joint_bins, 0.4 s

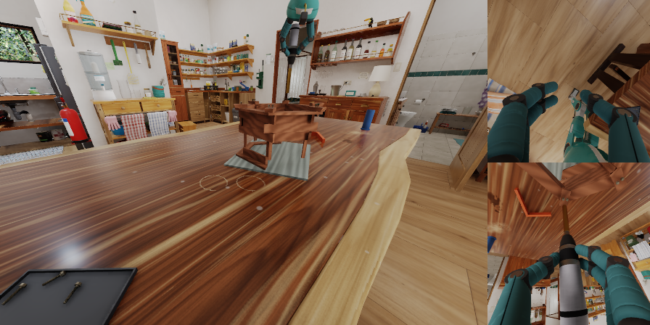R joints 91 101 -56 73 -105 78 137, 546 -674 355, 43 -43 -80, 76 65 6, 20, tips 0 -19 145, 12 17 146, -12 18 146. L joints 56 105 -20 89 104 -104 133, 419 523 291, 0 0 -100, 55 -83 0, 33, tips 0 26 146, 12 -24 147, -12 -24 146. Torso joints 428. Base. Head -44 25. Camera 169 -65 235, 65 -63 -42, -70 -72 0

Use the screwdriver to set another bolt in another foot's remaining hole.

128 128 128 128 128 128 128 10 128 128 128 128 128 128 128 128 128 128 128 128 128 128 128 128 67 128 128 128 128 128 128 128 128 128 128 129 142 134 128 128
